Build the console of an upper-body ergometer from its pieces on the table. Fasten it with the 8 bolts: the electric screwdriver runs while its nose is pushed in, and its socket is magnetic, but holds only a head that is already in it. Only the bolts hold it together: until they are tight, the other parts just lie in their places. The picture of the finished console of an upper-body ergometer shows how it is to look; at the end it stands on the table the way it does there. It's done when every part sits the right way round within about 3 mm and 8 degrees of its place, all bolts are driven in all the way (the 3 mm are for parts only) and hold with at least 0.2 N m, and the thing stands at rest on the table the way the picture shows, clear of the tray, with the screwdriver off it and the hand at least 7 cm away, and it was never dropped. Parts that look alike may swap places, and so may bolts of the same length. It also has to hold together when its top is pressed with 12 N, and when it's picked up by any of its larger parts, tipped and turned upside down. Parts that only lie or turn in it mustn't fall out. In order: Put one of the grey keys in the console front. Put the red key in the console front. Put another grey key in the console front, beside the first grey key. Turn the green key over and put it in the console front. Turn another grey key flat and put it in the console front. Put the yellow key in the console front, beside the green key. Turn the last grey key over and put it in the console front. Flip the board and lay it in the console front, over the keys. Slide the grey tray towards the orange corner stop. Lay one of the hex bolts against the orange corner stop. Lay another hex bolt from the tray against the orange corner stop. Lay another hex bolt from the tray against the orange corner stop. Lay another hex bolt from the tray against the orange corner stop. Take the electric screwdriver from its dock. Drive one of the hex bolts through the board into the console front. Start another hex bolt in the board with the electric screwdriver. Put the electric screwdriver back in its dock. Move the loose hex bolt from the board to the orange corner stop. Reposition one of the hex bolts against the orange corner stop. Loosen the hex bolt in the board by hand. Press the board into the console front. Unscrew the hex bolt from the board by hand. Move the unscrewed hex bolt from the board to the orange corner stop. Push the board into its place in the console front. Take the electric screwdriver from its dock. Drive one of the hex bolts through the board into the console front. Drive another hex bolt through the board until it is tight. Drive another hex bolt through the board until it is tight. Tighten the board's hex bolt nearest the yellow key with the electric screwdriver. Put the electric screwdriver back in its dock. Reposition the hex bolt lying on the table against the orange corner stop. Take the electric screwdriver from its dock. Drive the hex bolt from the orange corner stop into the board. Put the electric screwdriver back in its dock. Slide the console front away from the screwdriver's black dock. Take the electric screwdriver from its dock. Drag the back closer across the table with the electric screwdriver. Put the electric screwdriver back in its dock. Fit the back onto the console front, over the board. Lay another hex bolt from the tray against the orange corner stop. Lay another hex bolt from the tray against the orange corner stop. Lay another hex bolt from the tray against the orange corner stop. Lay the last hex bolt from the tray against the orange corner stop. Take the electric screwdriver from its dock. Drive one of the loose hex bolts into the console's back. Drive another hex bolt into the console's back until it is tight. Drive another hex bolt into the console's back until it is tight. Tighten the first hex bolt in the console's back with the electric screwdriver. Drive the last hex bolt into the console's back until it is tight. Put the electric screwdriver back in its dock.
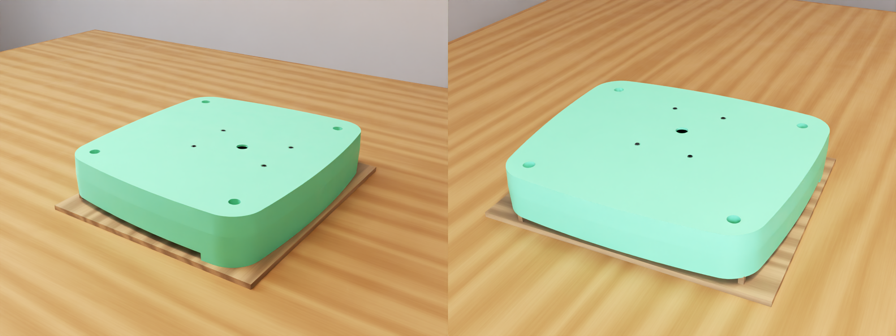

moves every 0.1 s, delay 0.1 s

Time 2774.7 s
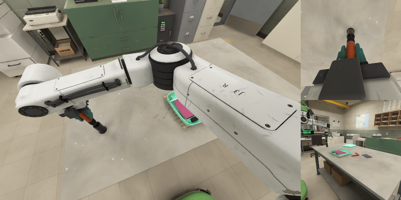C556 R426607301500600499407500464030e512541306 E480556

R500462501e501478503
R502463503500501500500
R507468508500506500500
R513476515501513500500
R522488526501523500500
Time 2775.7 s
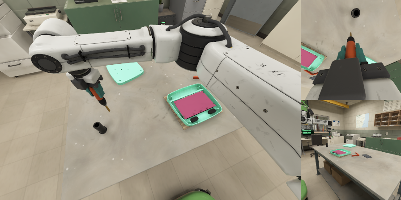C556 R443592322499600501403499523030e527533313 E480556

R534503539500533501500
R534504538501533500500
R535504538501533500500e527503504
R535504538500533501500
R534502539500532501500
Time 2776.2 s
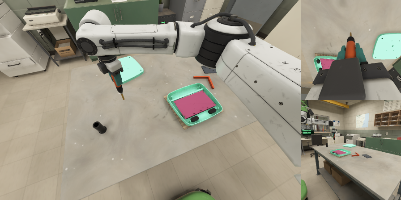C556 R462593344498600502438497578030e545534317 E480556

R532501539501532501500e519500501
R532501538501533501500
R533500538501533501500
R534502539500533502500
R533502540500533502500e510501500
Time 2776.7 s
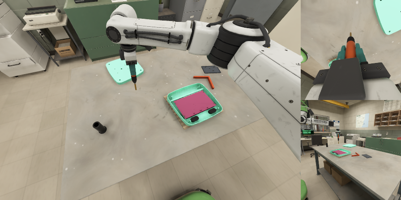C556 R477594363498600504486496599030e552535318 E480556

R533503539500532502500
R529502536501529501500
R523501529501523501500
R515501519501516500500
R507500508500508500500
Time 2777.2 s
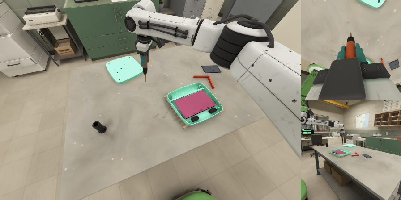C556 R492595380497600505538497592030e553536316 E480556

R502499502
hold
hold
hold
B501500500
B504500500
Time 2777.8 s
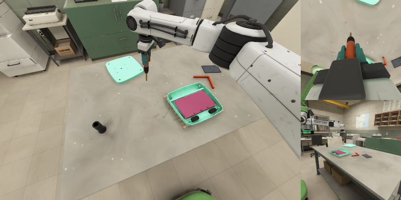C556 R493595382498600505542497591030e552536316 E480556

B509500500
B514500500
B518501500
B522501500
B526500500
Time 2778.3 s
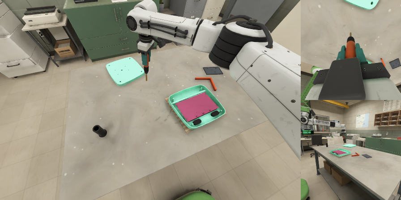C556 R491592387498600505539497592030e552532322 E480556

B529500500
B531501500
B534501500
B535500500
B536500500
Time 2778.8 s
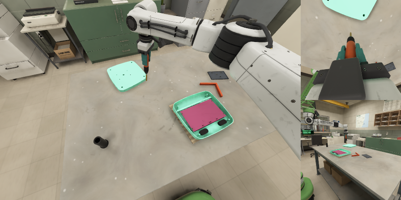C556 R492594385498600505540497592030e553535320 E480556

B536501500
B535501500
B534501500
B532500500
B529500500
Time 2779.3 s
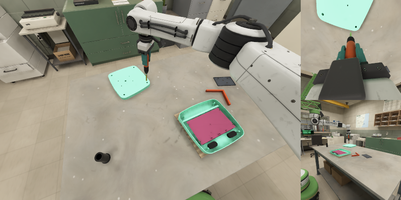C556 R493594384498600505541497591030e554535317 E480556

B526501500
B522501500
B518500500
B514500500
B509500500
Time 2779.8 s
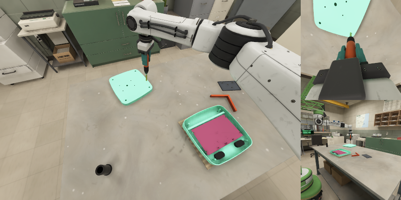C556 R493594381498600505541497591030e553534315 E480556

hold
hold
hold
hold
hold
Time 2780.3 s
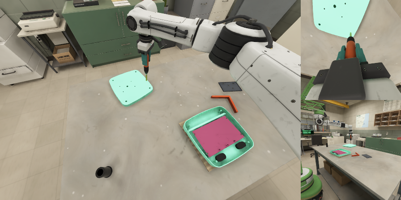C556 R492593380498600505541497591030e553533314 E480556

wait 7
R500504499
R500512498
R501520498
R501524498
R501523499
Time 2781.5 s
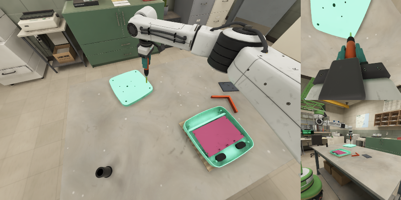C556 R493600379498600505541497591030e554537314 E480556

R501518500
R501509500
hold
hold
hold
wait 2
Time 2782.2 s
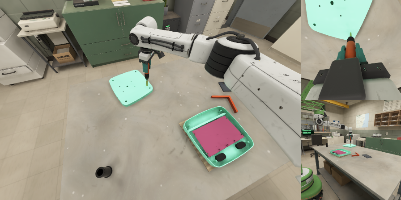C556 R494607379498600505541497591030e553542313 E480556

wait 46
R505500496
R512502492
R514504491e520501499
R510506494
R505505497
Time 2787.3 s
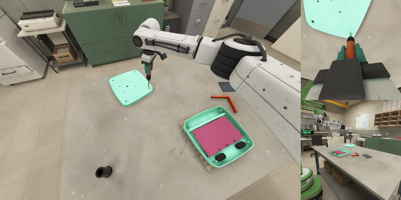C556 R497608377498600505541496591030e559543313 E480556

hold
hold
hold
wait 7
R501501500
R502502500
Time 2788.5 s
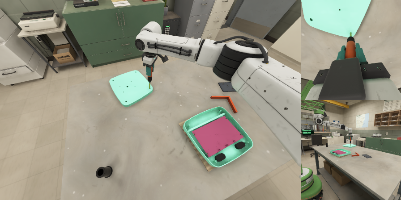C557 R500612377498600505541497591030e562545313 E480556

R502504500
R500503500
R500504500
R500503500500500499500
R500504499
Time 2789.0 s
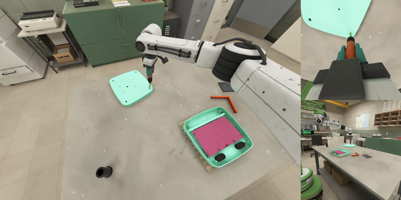C557 R501614377498600505541497591030e562547313 E480556

R499503500
hold
R500499500
hold
hold
hold
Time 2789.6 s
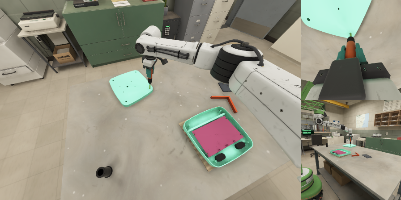C557 R501616377498600505541496591030e561547313 E480556

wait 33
R499499498
R496498489
R491498479
R487499471
R484499467498500501500e509502500
R483499466
